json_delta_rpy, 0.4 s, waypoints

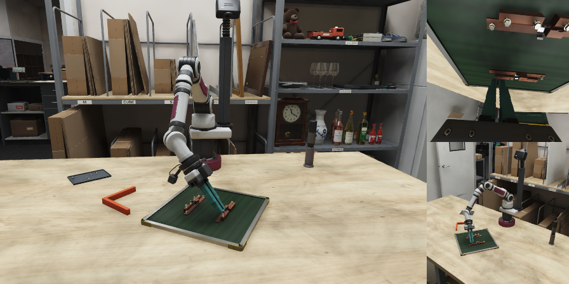R 500 2 804, 33 53 -78, -86 52 -1, 6. Camera 1264 -126 1212, -96 13 -25, 13 99 2

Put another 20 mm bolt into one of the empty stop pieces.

{"arm": {"position": {"x": 0.9, "y": -0.4, "z": -1.5}, "grip": 0.00}}
